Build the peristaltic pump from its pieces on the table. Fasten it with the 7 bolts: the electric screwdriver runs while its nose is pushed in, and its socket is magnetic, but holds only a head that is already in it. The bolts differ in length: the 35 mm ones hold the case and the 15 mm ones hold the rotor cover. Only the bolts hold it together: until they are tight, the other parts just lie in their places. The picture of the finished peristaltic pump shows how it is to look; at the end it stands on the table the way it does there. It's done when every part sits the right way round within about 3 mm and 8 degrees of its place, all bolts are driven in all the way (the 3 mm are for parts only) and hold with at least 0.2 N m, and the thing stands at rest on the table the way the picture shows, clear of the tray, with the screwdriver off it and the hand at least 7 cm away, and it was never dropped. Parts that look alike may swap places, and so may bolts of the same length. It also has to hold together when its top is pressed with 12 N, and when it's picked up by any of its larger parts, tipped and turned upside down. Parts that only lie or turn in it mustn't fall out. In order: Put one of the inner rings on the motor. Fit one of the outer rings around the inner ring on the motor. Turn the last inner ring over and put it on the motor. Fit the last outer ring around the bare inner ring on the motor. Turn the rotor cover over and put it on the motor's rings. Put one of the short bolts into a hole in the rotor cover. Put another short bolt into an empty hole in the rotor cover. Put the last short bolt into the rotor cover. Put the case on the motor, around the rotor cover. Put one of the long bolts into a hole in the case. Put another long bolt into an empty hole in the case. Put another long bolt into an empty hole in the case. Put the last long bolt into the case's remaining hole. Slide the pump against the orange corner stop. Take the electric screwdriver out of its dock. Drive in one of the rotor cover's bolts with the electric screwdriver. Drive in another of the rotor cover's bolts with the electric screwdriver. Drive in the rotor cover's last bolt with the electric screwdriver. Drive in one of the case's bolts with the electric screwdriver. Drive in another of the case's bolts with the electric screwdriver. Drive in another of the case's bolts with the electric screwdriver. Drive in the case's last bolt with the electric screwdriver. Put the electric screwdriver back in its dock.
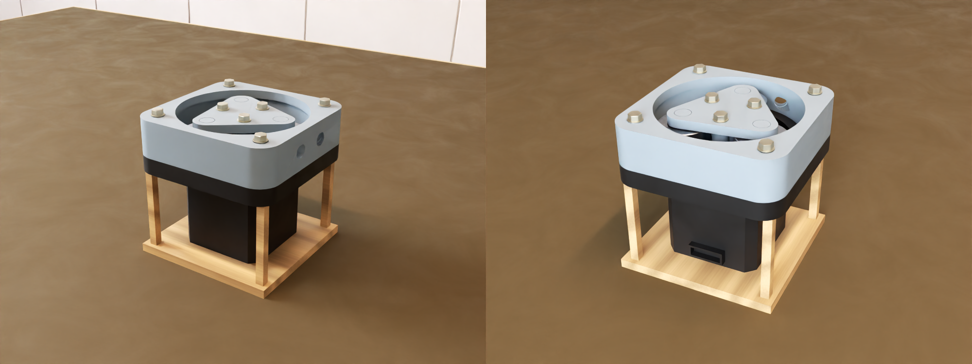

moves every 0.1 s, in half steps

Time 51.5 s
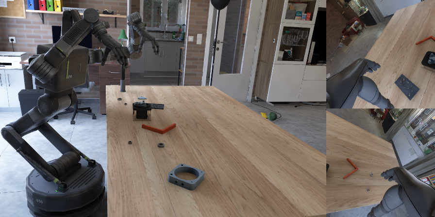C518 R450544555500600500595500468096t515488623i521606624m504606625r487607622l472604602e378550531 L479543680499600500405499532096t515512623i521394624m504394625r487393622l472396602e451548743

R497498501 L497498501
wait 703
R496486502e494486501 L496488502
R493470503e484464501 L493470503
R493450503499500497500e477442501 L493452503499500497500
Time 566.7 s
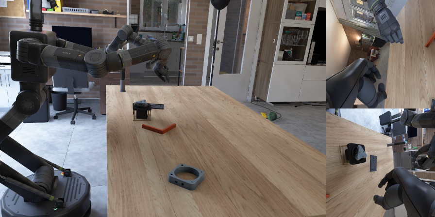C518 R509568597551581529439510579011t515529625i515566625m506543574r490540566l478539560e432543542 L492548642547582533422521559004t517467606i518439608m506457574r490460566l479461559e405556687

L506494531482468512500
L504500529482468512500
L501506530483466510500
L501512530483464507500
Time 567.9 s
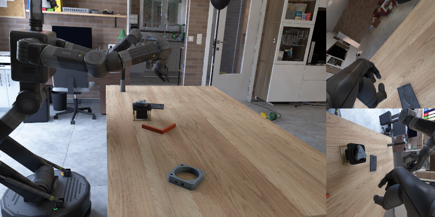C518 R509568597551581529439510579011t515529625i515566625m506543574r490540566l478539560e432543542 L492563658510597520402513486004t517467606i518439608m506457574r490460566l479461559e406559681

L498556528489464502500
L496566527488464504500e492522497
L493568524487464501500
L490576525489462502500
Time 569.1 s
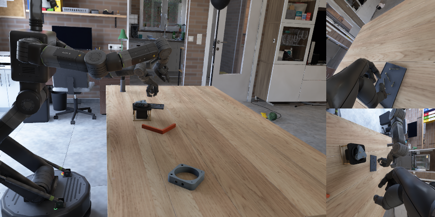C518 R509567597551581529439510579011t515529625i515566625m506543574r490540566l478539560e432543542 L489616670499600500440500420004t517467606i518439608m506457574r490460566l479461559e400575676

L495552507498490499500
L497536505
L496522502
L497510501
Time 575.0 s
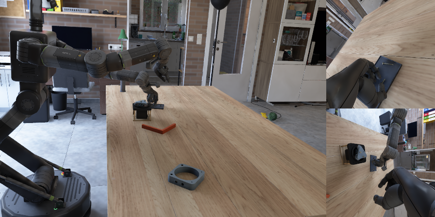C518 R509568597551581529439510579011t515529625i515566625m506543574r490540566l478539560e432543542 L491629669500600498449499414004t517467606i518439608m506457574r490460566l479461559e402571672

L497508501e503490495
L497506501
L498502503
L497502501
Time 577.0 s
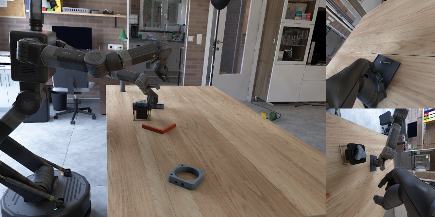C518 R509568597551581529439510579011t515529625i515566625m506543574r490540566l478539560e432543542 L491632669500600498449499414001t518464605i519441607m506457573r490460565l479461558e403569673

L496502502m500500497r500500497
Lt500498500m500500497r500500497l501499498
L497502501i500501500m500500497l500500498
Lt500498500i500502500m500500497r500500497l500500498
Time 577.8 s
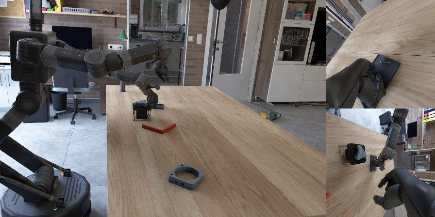C518 R509568597551581529439510579011t515529625i515566625m506543574r490540566l478539560e432543542 L491632669500600498449499414000t518460605i519445606m506457565r490460558l479460553e403569672

Lm500499498l500499499
Lr499499499l500499499
Lm500499499
Lr499499499
Lr500499499
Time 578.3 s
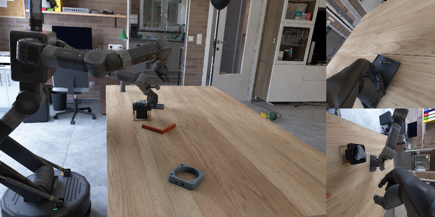C518 R509568597551581529439510579011t515529625i515566625m506543574r490540566l478539560e432543542 L491632669501600499449499414000t518460604i519445606m506455563r490458556l478459551e403569672

Li500503500
Lr500499499
hold
L494504501
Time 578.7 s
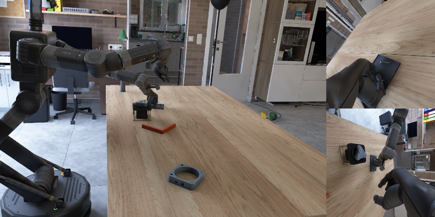C518 R509568597551581529439510579011t515529625i515566625m506543574r490540566l478539560e432543542 L491632669501600499449499414000t518460605i519446606m506455563r490457556l478459551e403569672

hold
hold
Le490526466
hold
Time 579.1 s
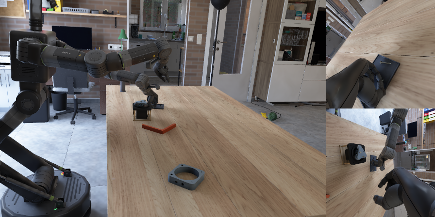C518 R509567597551581529439510579011t515529625i515566625m506543574r490540566l478539560e432543542 L491632669501600498449499414000t518460605i519446607m506455563r490457556l478459551e402571671

Lt501496499i501503498
hold
hold
Lt500497499
hold
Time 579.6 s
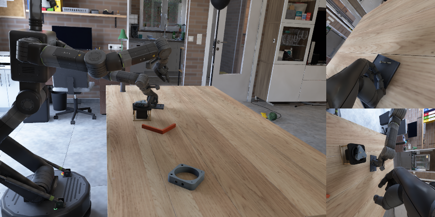C518 R509568597551581529439510579011t515529625i515566625m506543574r490540566l478539560e432543542 L491632669501600498449499414000t518460605i520446606m506455563r490457556l478459551e401572669

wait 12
Li500503499
L496502502t500498500
L496500502t500499500i500502500m500500501r500500501
L493490503l500500501e502496511
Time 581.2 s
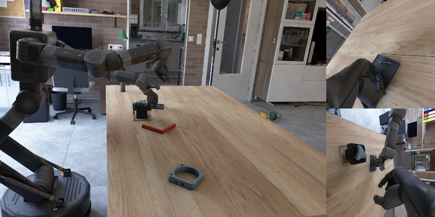C518 R509568597551581529439510579011t515529625i515566625m506543574r490540566l478539560e432543542 L491632669500600498449499414000t518460605i519446607m506455563r490457556l478458551e401572669

L493480503t500499500m500500502r500500502
L494460501503504499500m500500502r500501502l500501502e502492528
L493442495506506499500m500500502l501501502
L491422492509510497500m500500502r500501501e502486536
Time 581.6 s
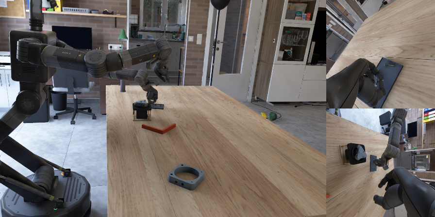C518 R509568597551581529439510579011t515529625i515566625m506543574r490540566l478539560e432543542 L490625669501600501447501415000t518460605i519446607m506455565r490458558l478459553e402572674

L490410486511514495500t500499500r500500501
L491400484515518496500m500501502r500500501l500500501
L493396483518520495500
L491394482518522495500r500500501
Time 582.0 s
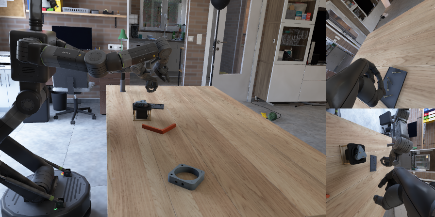C518 R509568597551581529439510579011t515529625i515566625m506543574r490540566l478539560e432543542 L489603665506599512436513425000t518460606i519446607m506457567r490458560l478460554e402568681

L489392478518522495500
L489394478521524495500e510462517
L490396476522526493500
L491400474525528493500
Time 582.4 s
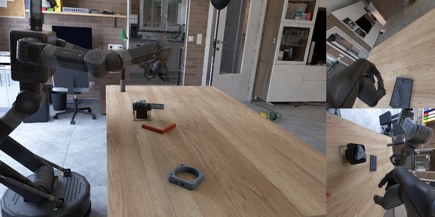C518 R509567597551581529439510579011t515529625i515566625m506543574r490540566l478539560e432543542 L487581661514596525424527440000t518460606i519446607m506457568r490458560l478460554e404561685

L488402475525528493500
L485408475525528493500e509458516
L484412474525530493500
L485420473525530493500
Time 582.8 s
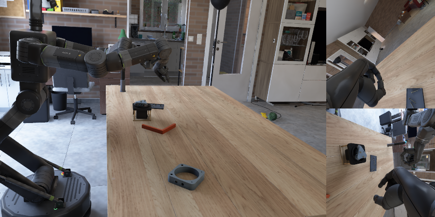C518 R509568597551581529439510579011t515529625i515566625m506543574r490540566l478539560e432543542 L485562656527589538416541464000t518460606i519446607m506457568r490458560l478460554e405553688

L487428474525530493500
L485434475526530491500
L485442475526530491500
L485450475526530491500
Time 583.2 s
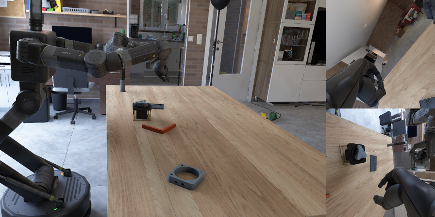C518 R509568597551581529439510579011t515529625i515566625m506543574r490540566l478539560e432543542 L484549651541579546414550491000t518460606i519446607m506457568r490458560l478460554e406547691

L487458474525530493500e496474519
L487466474525530493500
L485470475525530493500
L485480475525530493500e492500519
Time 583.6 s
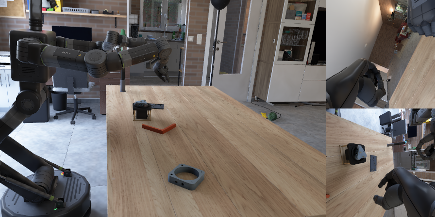C518 R509568597551581529439510579011t515529625i515566625m506543574r490540566l478539560e432543542 L482542646554569549417554516000t518460606i519446607m506457568r490458560l478460554e405543695

L487486476526530491500
L487496476526530491500
L486500478526530491500
L486510478525530493500
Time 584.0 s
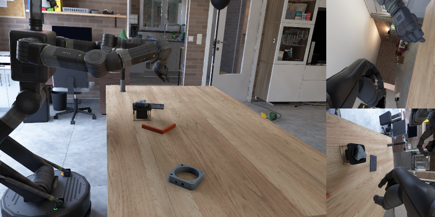C518 R509568597551581529439510579011t515529625i515566625m506543574r490540566l478539560e432543542 L480540640571554546429553546000t518460606i519446607m506457568r490458560l478460554e403543700

L486516478525530493500
L487524476525530493500
L487530476526530491500
L489538478526530491500
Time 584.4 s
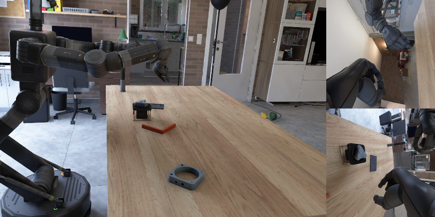C518 R509568597551581529439510579011t515529625i515566625m506543574r490540566l478539560e432543542 L478546635583541539445547569000t518460606i519446607m506457568r490458560l478460554e400545706

L487544476525532493500
L486552478525530493500e483514525
L486558478525530493500
L488566479525530493500
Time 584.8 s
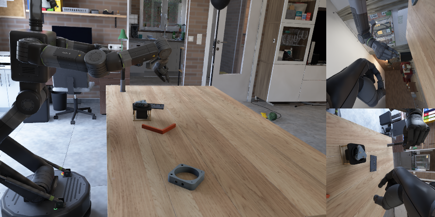C518 R509568597551581529439510579011t515529625i515566625m506543574r490540566l478539560e432543542 L477555630591531528461537585000t518460606i519446607m506457568r490458560l478460554e396548711

L488574482525530493500
L490584483525530493500e482532512
L489590480523530492500
L492594480523528492500
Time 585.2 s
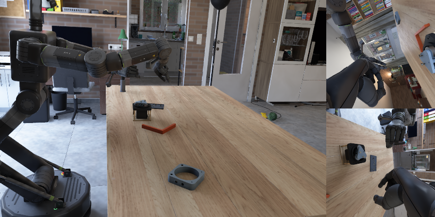C518 R509567597551581529439510579011t515529625i515566625m506543574r490540566l478539560e432543542 L475574624597521510485521597000t518460606i519446607m506457568r490458560l478460554e392555713

L492598480522526493500e487548494
L495590482519524494500
L499582487516520494500
L503566492512514496500
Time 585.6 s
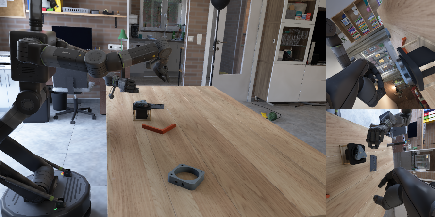C518 R509568597551581529439510579011t515529625i515566625m506543574r490540566l478539560e432543542 L475592620599516497501508600000t518460606i519446607m506457568r490458560l478460554e389566712

L507550497507508497500
L507530500503504499500
L507516500
L504506501
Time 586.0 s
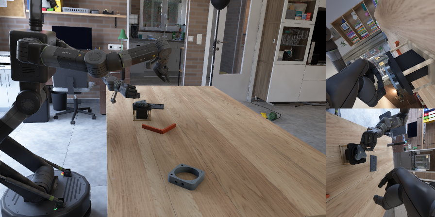C518 R509568597551581529439510579011t515529625i515566625m506543574r490540566l478539560e432543542 L476599620599515495504506600000t518460606i519446607m506457568r490458560l478460554e388572709

hold
hold
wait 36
L497500501
L498504499
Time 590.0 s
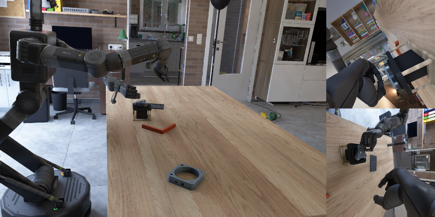C518 R509568597551581529439510579011t515529625i515566625m506543574r490540566l478539560e432543542 L477599620599515495504506600000t518460606i519446607m506457568r490458560l478460554e387573709

L500510500
L500514500
L500512500
L500506500
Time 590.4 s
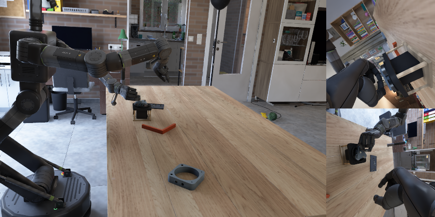C518 R509568597551581529439510579011t515529625i515566625m506543574r490540566l478539560e432543542 L477602620599516495504506600000t518460606i519446607m506457568r490458560l478460554e386576708

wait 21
L497498501
hold
hold
L497498501
hold
hold
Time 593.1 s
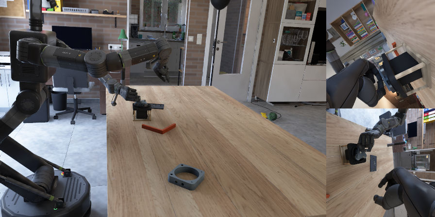C518 R509568597551581529439510579011t515529625i515566625m506543574r490540566l478539560e432543542 L477603619599516495504506600000t518460606i519446607m506457568r490458560l478460554e386577708

L497498501
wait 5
L497500501
L497502501
hold
hold
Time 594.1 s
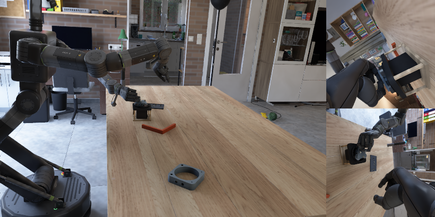C518 R509568597551581529439510579011t515529625i515566625m506543574r490540566l478539560e432543542 L477603620599516495504506600000t518460606i519446607m506457568r490458560l478459554e386577707

L500498500
Le504496498
hold
hold
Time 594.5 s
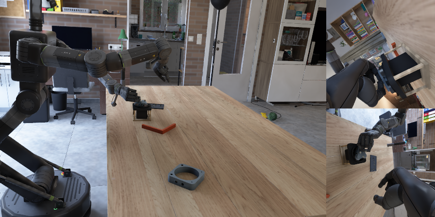C518 R509567597551581529439510579011t515529625i515566625m506543574r490540566l479539560e432543542 L477603619599515495504506600000t518460606i519446607m506457568r490458560l479459554e386577707

hold
hold
hold
hold
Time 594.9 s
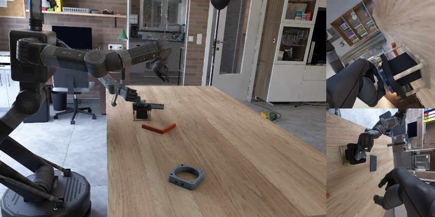C518 R509568597551581529439510579011t515529625i515566625m506543574r490540566l479539560e432543542 L477603619599516495504506600000t518460606i519446607m506457568r490458560l479459554e386577707

hold
hold
hold
hold
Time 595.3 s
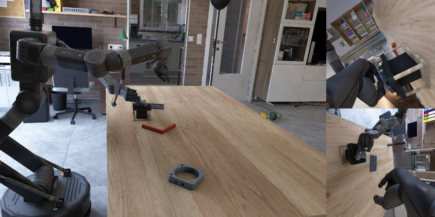C518 R509568597551581529439510579011t515529625i515566625m506543574r490540566l479539560e432543542 L477603619599516495504506600000t518460606i519446607m506457568r490458560l479459554e386577707

hold
hold
hold
hold
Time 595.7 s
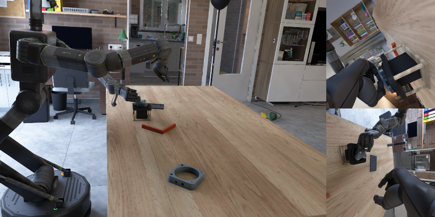C518 R509568597551581529439510579011t515529625i515566625m506543574r490540566l479539560e432543542 L477603619599516495504506600000t518460606i519446607m506457568r490458560l479459554e386577707

hold
hold
hold
hold
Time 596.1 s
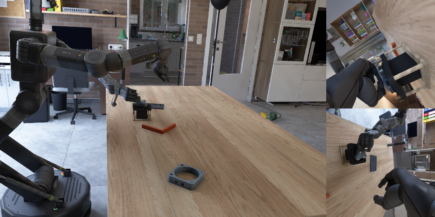C518 R509568597551581529439510579011t515529625i515566625m506543574r490540566l479539560e432543542 L477603619599516495504506600000t518460606i519446607m506457568r490458560l479459554e386577707

hold
hold
hold
hold
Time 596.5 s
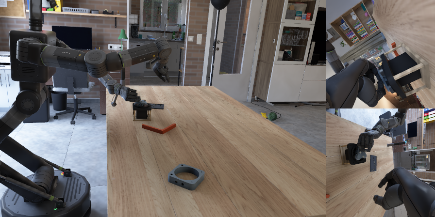C518 R509568597551581529439510579011t515529625i515566625m506543574r490540566l479539560e432543542 L477603619599516495504506600000t518460606i519446607m506457568r490458560l479459554e386577707

hold
hold
hold
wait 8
Li500501500
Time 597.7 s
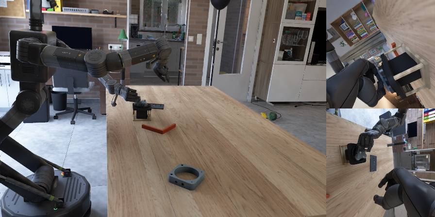C518 R509568597551581529439510579011t515529625i515566625m506543574r490540566l479539560e432543542 L477603619599516495504506600000t518460606i519446607m506457568r490458560l479459554e386577707

Lt500501500i500499500
hold
hold
hold
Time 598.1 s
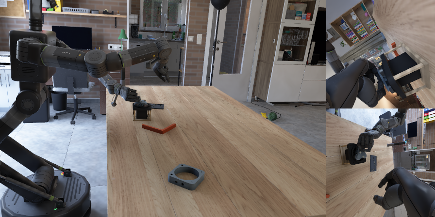C518 R509568597551581529439510579011t515529625i515566625m506543574r490540566l479539560e432543542 L477603619599516495504506600000t518461606i519445607m506457568r490458560l479459554e386577707

hold
hold
hold
hold
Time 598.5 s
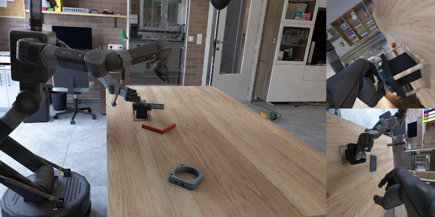C518 R509568597551581529439510579011t515529625i515566625m506543574r490540566l479539560e432543542 L477603619599516495504506600000t518461606i519445607m506457568r490458560l479459554e386577707

hold
Li500499500
hold
hold
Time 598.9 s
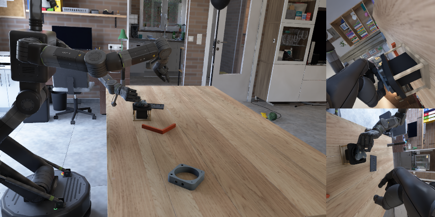C518 R509568597551581529439510579011t515529625i515566625m506543574r490540566l479539560e432543542 L477603619599516495504506600000t518461606i519445607m506457568r490458560l479459554e386577707

hold
hold
hold
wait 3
Li499500500
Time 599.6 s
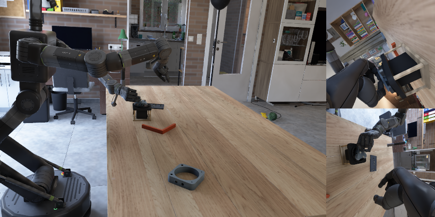C518 R509568597551581529439510579011t515529625i515566625m506543574r490540566l479539560e432543542 L477603619599516495504506600000t518461606i519445607m506457568r490458560l479459554e386577707

hold
Li500501500
hold
hold
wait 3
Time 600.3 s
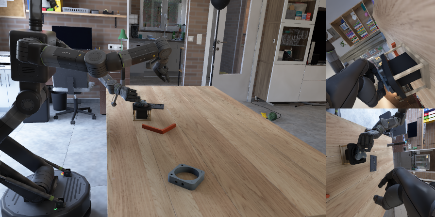C518 R509568597551581529439510579011t515529625i515566625m506543574r490540566l479539560e432543542 L477603619599516495504506600000t518461606i519445607m506457568r490458560l479459554e386577707

hold
hold
hold
hold
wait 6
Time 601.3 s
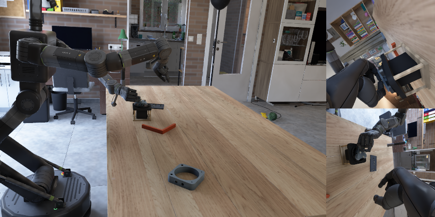C518 R509568597551581529439510579011t515529625i515566625m506543574r490540566l479539560e432543542 L477603619599516495504506600000t518461606i519445607m506457568r490458560l479459554e386577707

hold
hold
hold
hold
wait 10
